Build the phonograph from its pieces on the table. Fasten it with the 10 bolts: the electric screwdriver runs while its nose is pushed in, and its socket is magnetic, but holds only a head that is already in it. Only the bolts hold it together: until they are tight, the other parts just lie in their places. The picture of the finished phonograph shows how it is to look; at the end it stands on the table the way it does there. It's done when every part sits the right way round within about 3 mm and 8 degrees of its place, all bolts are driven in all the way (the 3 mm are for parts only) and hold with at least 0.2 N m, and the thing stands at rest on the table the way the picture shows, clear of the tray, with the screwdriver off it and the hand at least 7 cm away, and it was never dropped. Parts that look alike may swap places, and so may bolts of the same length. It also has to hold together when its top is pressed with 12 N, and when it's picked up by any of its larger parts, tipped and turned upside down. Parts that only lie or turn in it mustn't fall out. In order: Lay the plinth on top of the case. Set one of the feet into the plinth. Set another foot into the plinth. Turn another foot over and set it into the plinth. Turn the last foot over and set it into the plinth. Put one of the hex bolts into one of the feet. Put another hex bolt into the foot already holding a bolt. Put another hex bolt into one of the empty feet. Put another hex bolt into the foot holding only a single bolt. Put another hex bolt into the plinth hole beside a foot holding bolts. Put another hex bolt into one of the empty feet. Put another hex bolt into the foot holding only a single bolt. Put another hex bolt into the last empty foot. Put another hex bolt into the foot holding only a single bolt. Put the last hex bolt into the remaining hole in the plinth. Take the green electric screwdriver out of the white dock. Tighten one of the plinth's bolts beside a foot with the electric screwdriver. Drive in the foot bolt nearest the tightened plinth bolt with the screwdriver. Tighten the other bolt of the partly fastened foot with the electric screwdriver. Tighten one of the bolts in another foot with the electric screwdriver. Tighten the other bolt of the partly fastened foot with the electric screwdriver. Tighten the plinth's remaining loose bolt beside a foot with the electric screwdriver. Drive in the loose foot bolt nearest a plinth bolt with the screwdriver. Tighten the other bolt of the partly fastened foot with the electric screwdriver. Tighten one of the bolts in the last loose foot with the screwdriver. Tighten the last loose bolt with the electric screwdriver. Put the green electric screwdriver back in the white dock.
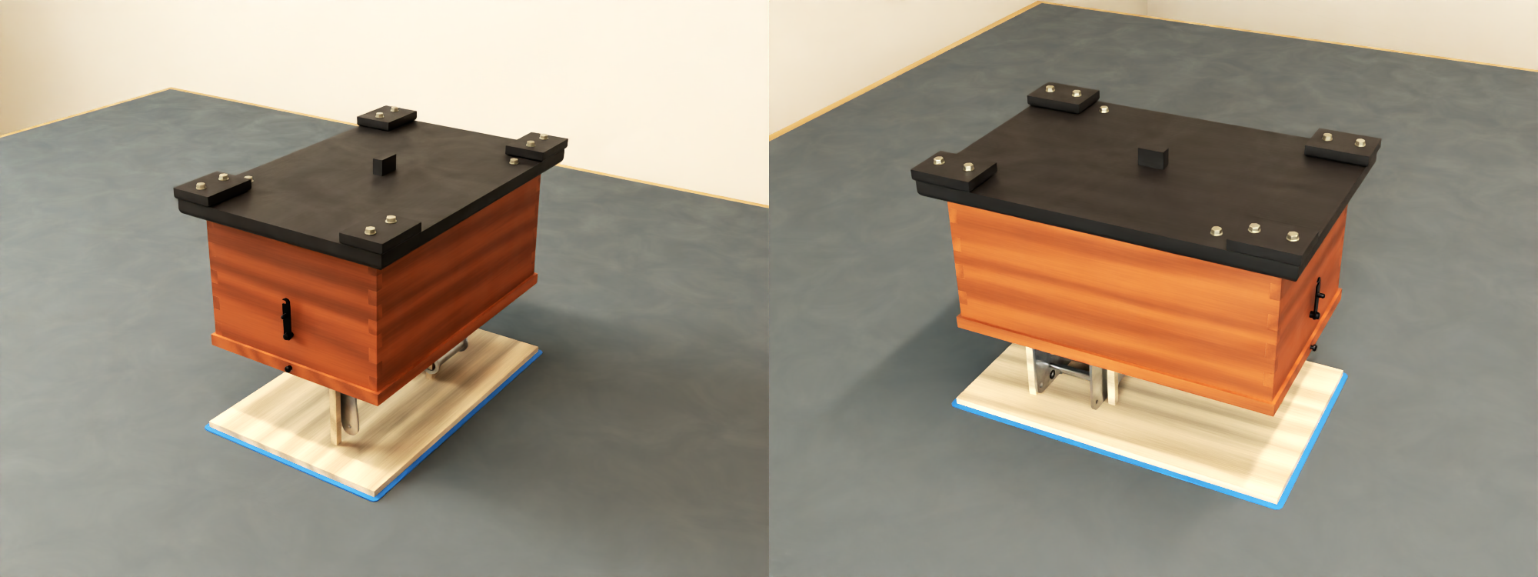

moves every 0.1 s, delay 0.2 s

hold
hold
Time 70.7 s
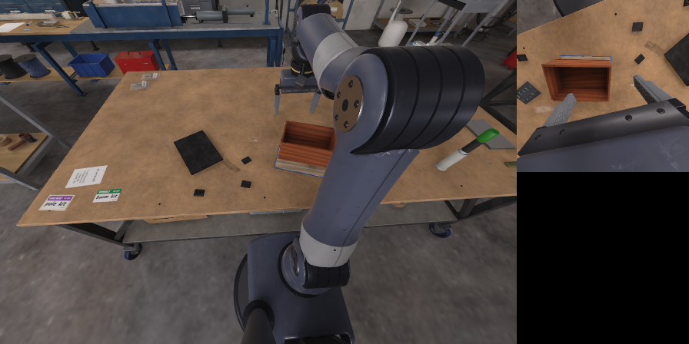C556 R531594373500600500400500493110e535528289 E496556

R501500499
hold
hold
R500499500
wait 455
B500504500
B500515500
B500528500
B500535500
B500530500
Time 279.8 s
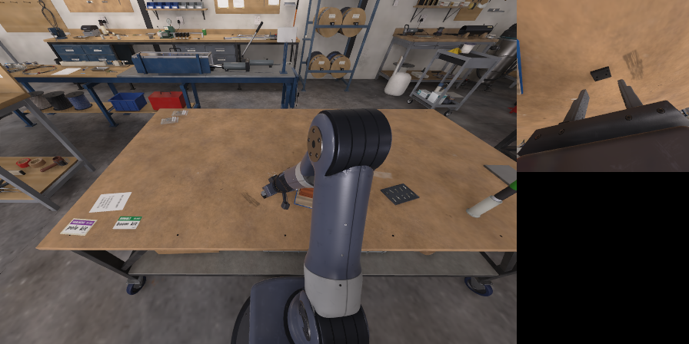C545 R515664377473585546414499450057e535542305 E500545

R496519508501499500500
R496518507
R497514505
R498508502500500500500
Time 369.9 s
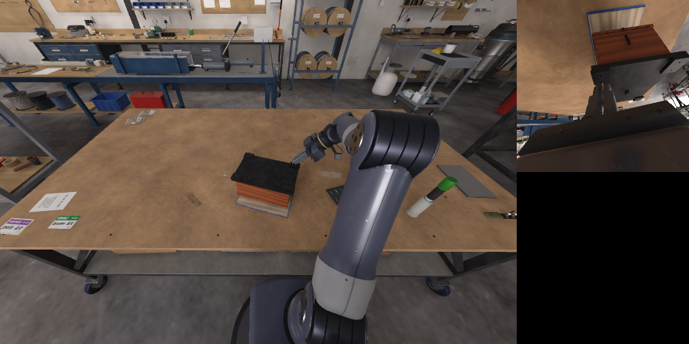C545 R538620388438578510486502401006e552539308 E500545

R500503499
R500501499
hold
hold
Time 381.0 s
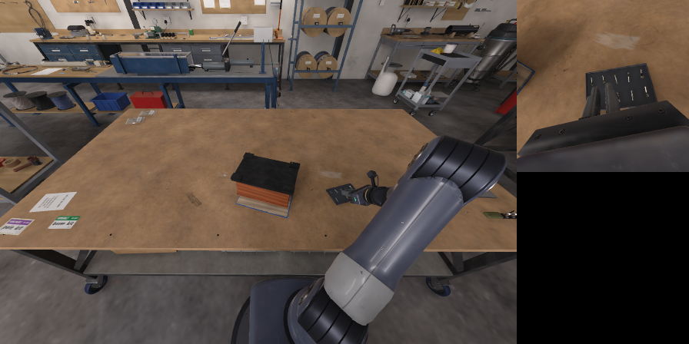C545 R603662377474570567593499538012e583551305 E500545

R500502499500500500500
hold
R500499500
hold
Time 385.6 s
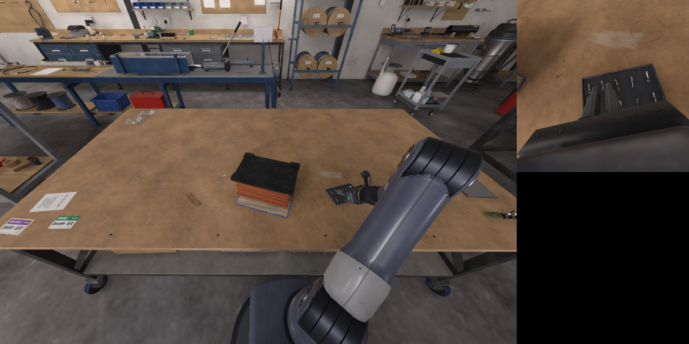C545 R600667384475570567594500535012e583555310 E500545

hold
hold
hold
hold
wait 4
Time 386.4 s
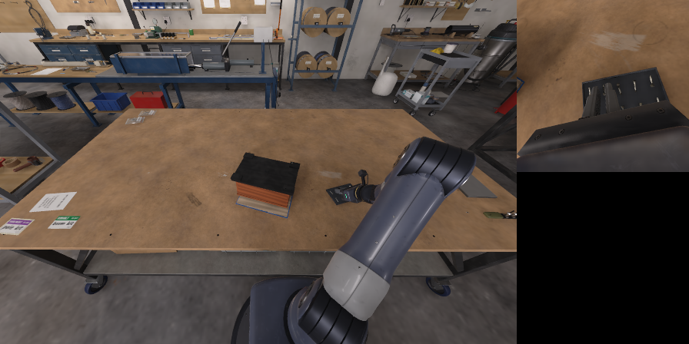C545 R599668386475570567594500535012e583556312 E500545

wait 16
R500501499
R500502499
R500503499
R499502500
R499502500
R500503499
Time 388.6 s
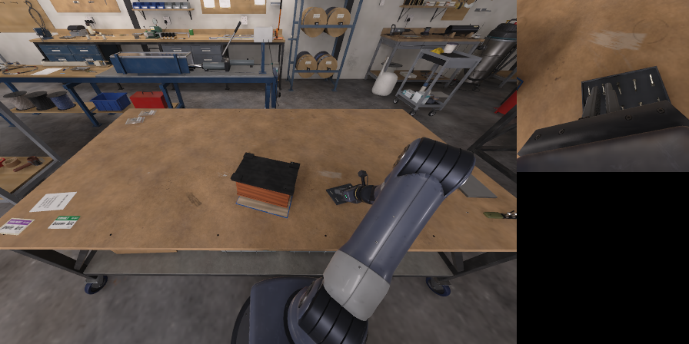C545 R599669386475570567594500535012e583557312 E500545

R500503499
R500499499
hold
hold
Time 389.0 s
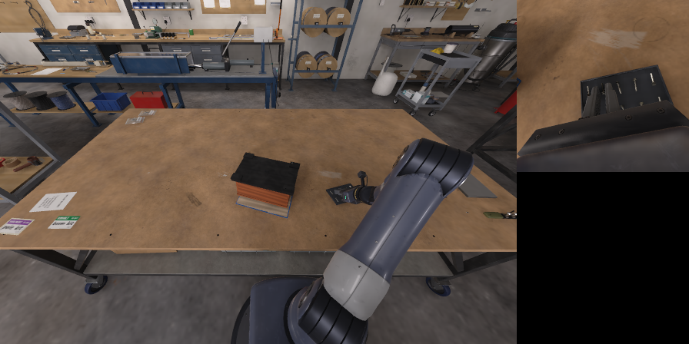C545 R599670386475570567594500535012e584557313 E500545

R499500500
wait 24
R500499499500500500488
hold
hold
hold
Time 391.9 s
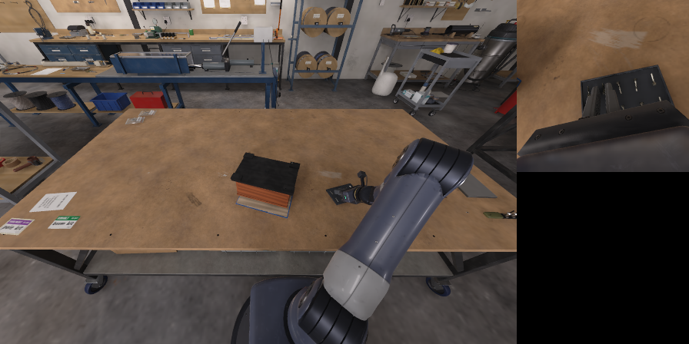C545 R599670386475570567594500535009e584557313 E500545

hold
hold
hold
R500500500
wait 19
R499498499
R499496499
R499491501501499499500
R498484503502496498500
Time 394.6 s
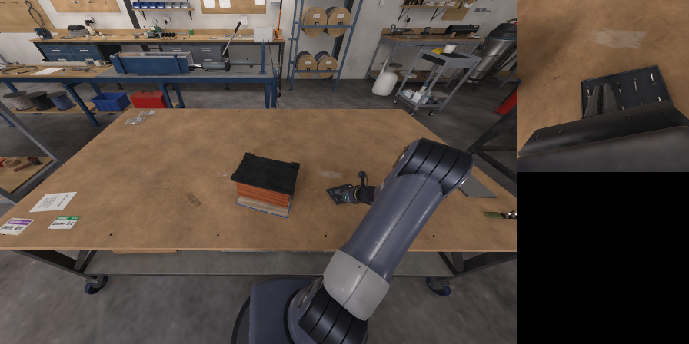C545 R599670386475570567594500535006e584557313 E500545

R496478506504492496500
R493473509505488493500
R490470511507484491500
R487468512509480489500
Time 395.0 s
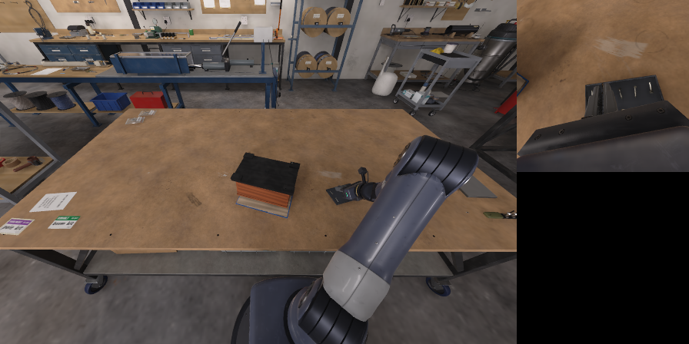C545 R598663387473569567591496541006e581554311 E500545

R484466512511478487500
R482466511511477486500
R482467509511476486500
R483468508511477486500
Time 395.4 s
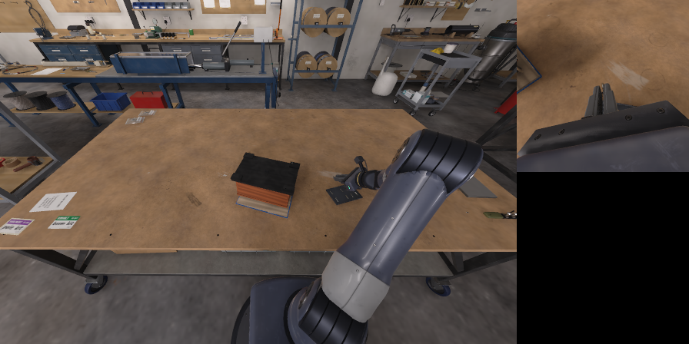C545 R593650393466566567574475563006e576549309 E500545

R483471506511477486500
R482472504511477486500
R482474502511477486500
R483475501512477485500
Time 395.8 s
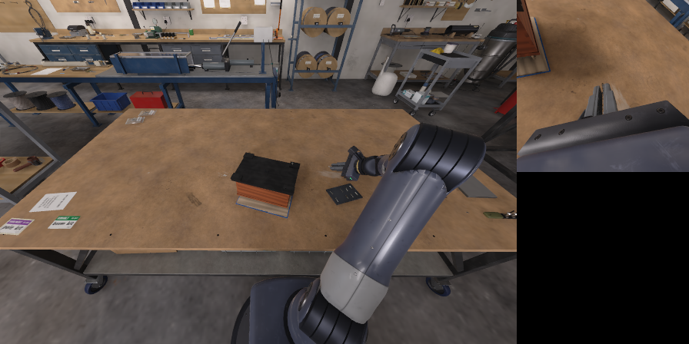C545 R585636396457564564539450577006e571545307 E500545

R483477500512477485500
R483479498511477486500
R483481497511477486500
R484482497511477487500
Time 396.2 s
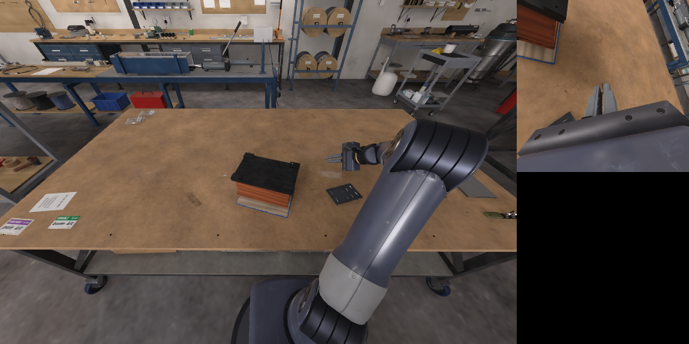C545 R578625397450564558498432573006e567541304 E500545

R483483497512476487500
R484485496512477487500
R485486495512477487500
R484488495512477487500
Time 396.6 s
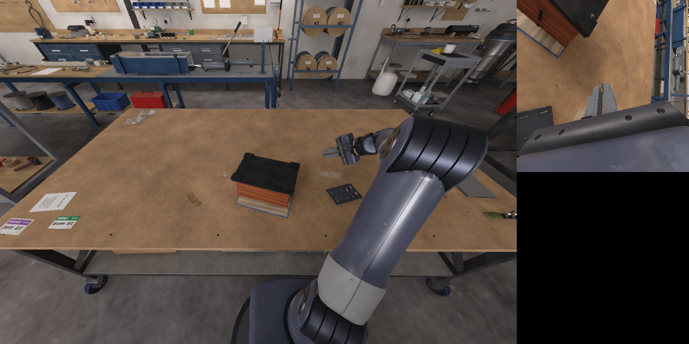C545 R570617396444566550460425553006e563539303 E500545

R485490495512477488500
R486491495512477488500
R486492494513476488500
R486493494513475489500
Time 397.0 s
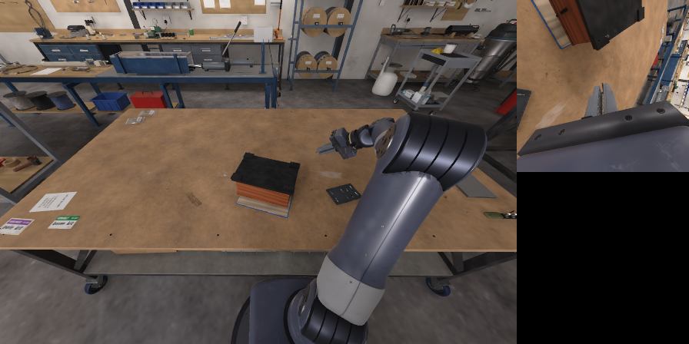C545 R564612395441569543432430520006e560538302 E500545

R487495494512476490500
R487496494513475490500
R488497494513476491500
R488499494513476491500
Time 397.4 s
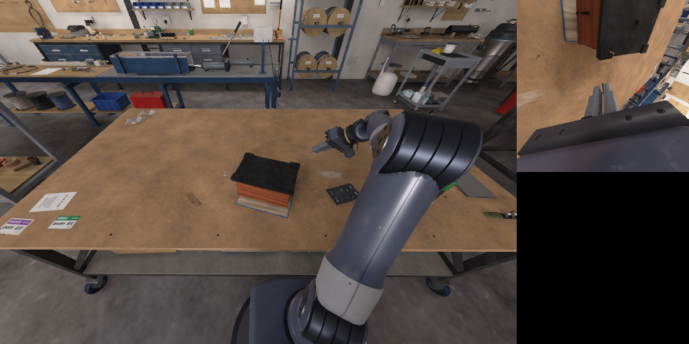C545 R557609392439572534421443479006e557537302 E500545

R488500494513475491500
R488501494513475492500
R489502494513475493500
R489503494513475494500
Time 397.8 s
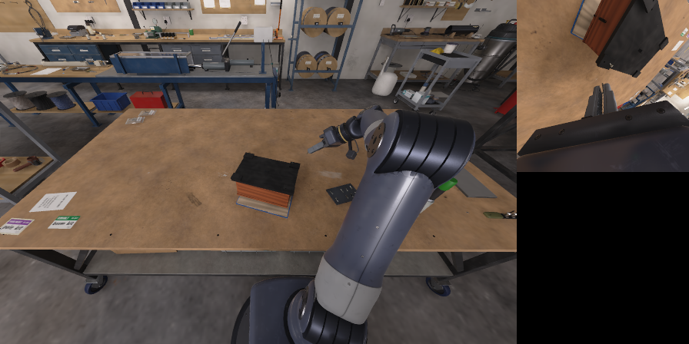C545 R552609390439575526429463440006e555537302 E500545

R489505494513475494500
R489507494513476495500
R491509495512478496500
R493511496509481497500
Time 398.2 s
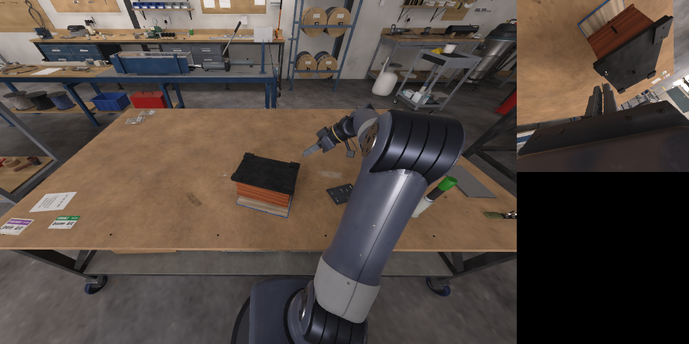C545 R547610388438577517455484412006e554537304 E500545

R494512496507486498500
R496512497505492498500
R498510498503496499500
R500507499
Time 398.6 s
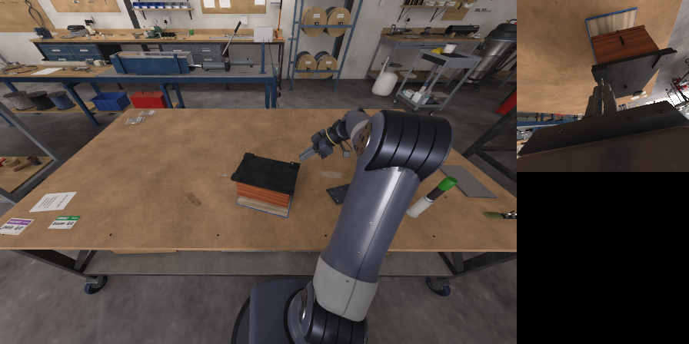C545 R543615386438578511483499402006e553538306 E500545

R501504499
hold
R500500499
hold
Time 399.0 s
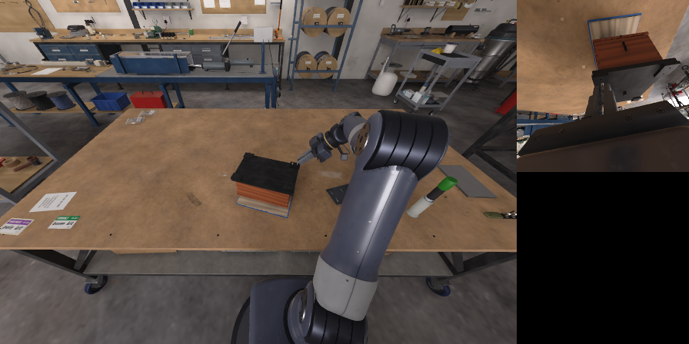C545 R543619386438578510486502401006e553539307 E500545

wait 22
R501502500
R502504501
R502504501
R501504500
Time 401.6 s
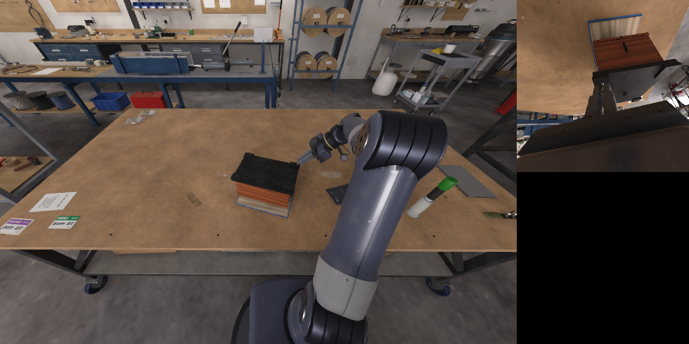C545 R543620386438578510486502401006e553539307 E500545

R500504499
R500504499
hold
hold
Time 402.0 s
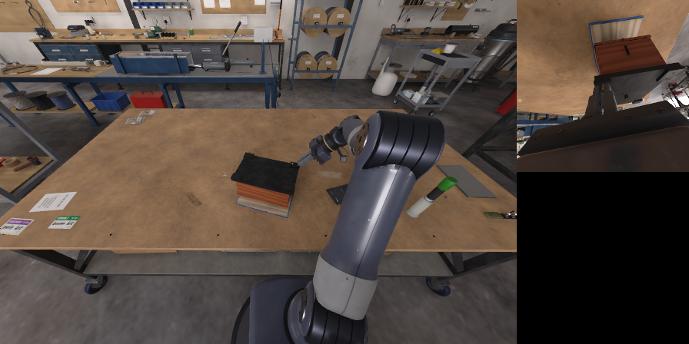C545 R543622386438578510486502401006e554540308 E500545

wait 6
R500500499500500500514
R500500499500500500504
hold
hold
